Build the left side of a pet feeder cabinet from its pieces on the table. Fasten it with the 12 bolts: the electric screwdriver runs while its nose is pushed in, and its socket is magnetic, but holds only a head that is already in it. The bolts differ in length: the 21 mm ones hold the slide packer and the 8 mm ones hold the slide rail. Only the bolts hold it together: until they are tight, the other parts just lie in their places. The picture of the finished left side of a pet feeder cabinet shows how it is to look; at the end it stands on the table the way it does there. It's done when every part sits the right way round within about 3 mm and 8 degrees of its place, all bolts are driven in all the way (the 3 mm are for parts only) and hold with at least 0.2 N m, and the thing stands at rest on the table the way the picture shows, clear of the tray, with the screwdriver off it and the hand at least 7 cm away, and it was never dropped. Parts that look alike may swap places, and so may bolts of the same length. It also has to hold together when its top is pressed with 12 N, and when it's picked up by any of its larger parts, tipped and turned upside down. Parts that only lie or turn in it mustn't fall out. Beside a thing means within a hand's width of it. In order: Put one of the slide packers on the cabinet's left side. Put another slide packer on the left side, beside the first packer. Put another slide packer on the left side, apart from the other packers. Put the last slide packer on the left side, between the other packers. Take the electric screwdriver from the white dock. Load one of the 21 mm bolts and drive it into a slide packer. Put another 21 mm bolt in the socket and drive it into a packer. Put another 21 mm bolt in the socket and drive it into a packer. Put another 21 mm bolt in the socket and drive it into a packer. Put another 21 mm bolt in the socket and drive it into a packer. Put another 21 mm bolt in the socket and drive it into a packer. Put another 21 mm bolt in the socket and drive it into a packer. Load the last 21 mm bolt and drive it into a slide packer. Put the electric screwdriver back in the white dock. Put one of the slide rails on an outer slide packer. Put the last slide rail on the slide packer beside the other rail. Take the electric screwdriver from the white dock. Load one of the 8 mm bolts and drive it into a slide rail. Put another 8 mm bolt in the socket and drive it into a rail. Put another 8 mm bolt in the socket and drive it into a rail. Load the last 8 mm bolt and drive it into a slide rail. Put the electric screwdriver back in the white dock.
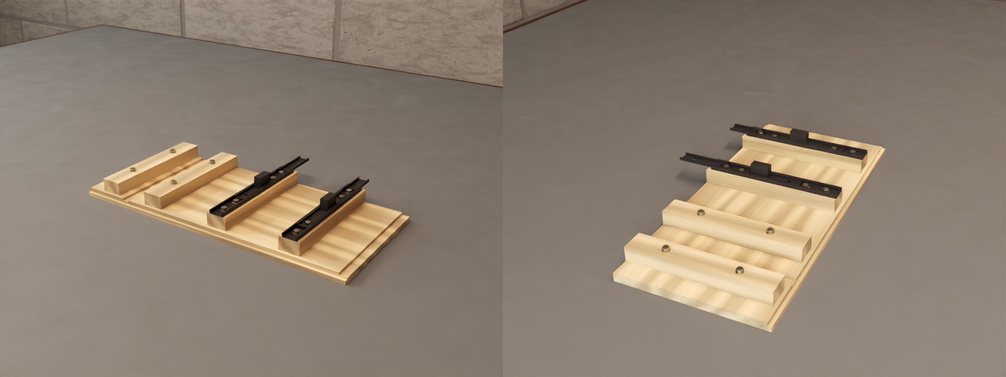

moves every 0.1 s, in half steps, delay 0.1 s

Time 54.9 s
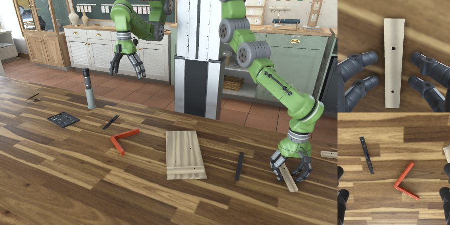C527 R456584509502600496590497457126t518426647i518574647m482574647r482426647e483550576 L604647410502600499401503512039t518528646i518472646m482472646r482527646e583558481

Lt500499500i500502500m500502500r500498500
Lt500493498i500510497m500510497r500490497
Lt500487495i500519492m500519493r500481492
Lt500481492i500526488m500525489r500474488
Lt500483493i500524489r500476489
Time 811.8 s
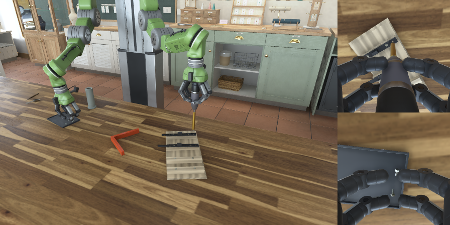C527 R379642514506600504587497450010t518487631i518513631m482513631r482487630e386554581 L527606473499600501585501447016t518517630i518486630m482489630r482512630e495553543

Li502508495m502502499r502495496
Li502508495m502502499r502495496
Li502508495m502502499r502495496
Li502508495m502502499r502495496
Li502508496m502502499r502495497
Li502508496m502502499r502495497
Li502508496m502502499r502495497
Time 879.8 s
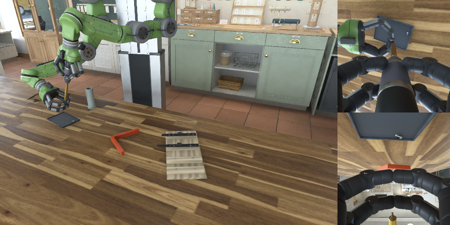C527 R376628515578548461546499589000t518494630i518506630m482506629r482495629e387577588 L389587508465592518583539460015t519516630i518486631m482491629r482511630e466546548

L508482499i497508496m497502499r497496498
L507486501i497508496m497502499r497496498
Li497508496m497502499r497496498
Li497508496m497502499r497496498
Li497508496m497502499r497496498
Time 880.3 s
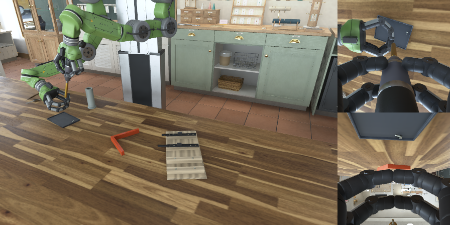C527 R376628515578548461546499589000t518494630i518506630m482506629r482495629e387577588 L389585507465592518583539460015t519516630i518486631m482491629r482511630e467545548

Li497508496m497502499r497496498
L504494501i497508496m497502499r497496498
R502488501e498490499 L504486501i497508496m497502499r497496498
R502472501e498472499 L503470502i497508495m497502498r497496497
R502456501e498456499 L503456502i497508495m497502498r497496497
R503452502e498452499 L503450502i497508496m497502499r497496498
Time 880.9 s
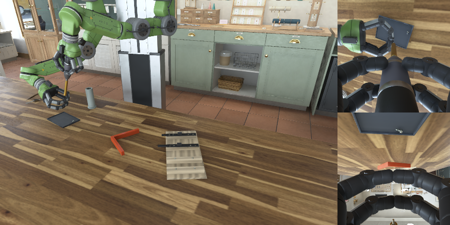C527 R376623515578548461546499589000t518494630i518506630m482506629r482495629e387572588 L389580507465592518583539460015t519516630i518486630m482491629r482511629e467540548

R503456502e498456499 L503456502t500496498i497508496m498502499r497496498
R503470502 L502468501i497508496m498502499r497496498
R502486501 Li497508496m497502499r497496498
L504494501i497508496m497502499r497496498
Li497508495m498502498r497496497
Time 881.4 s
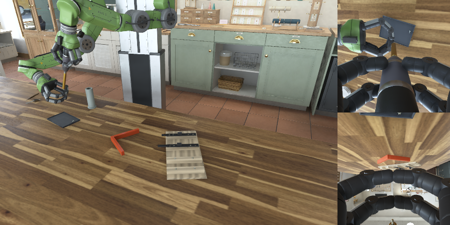C527 R376617515578548461546499589000t518494630i518506630m482506629r482495629e387566589 L389574507465592518583539460015t519516630i518486631m482491629r482511630e466534548

Li497508495m498502498r497496497
Li497508495m498502498r497496497
Li498508496m498502499r498496498
R503498502503502500500t500503498 L506498499i498508496m498502499r498496498
R503500500512508497500t500500499i500499499m500499499r500501499 L515500494i498508496m498502499r498496498
R503502500528516494500t500496500i500504500m500504500r500495500 L531504486500500497500i498508496m498502499r498496498
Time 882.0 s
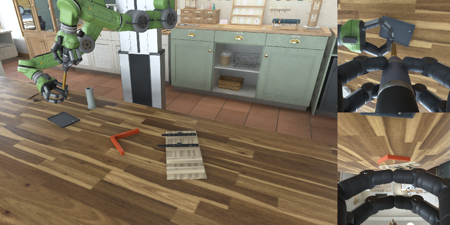C527 R376617515578548461547497588000t518494630i518506630m482506629r482495629e388566589 L390574507465592518583539460015t519516630i518486631m482491629r482511629e467534547

R504504498546530488500t500494500i500507501m500507501r500493501 L553508478498500496500i498508496m498502499r498496498
R506506499561542484500t500495501r500493502 L572514470498498493500i498508496m498502499r498496498
R507510501570552482500 L581516465496498492500i498508495m498502498r498496497
R506510499572556483500 L585516463496498492500i498508495m498502498r498496497
R504510498569560483500r500499500 L585516460496498492500i498508496m498502499r498496498
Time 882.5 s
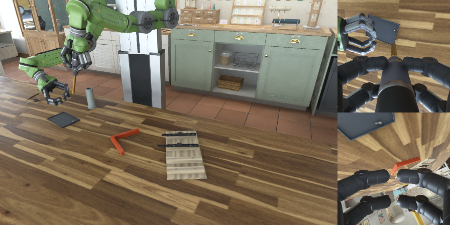C527 R376619515573557461566458562008t518488631i518512630m482513630r482488631e390564590 L403577501469594516585535461014t519516630i518486631m482491629r482511629e472535548

R505510497569562483500 L585518460497498490500i498508496m498502499r498496498
R505510497566564484500 L582518460496498492500i498508496m498502499r498496498
R504510498564568484500 L581520462496498492500i498508496m498502499r498496498
R506510499561570487500 L581518462496498492500i498508496m498502499r498496498
R506510499560572486500 L583518463497498490500i498508496m498501499r498496498
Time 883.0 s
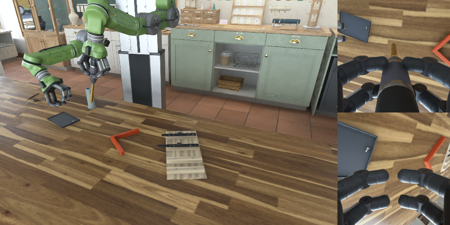C527 R377623514559572462569431477009t518487631i518513631m482513630r482487631e393560591 L427583489475596513588528461014t519516630i518486631m482491629r482511629e481538547

R504510498557574486500 L584518462496498492500i498508496m498501499r498495498
R501510496554576489500 L583518459495498491500i498508496m498501499r498496498
R499510492553576491500 L582518460495498491500i498508495m498502498r498496497
R500510487550578491500 L584518462496498492500i498508495m498502498r498496497
R500510487546582493500 L584520465496498492500i498508495m498502499r498496498
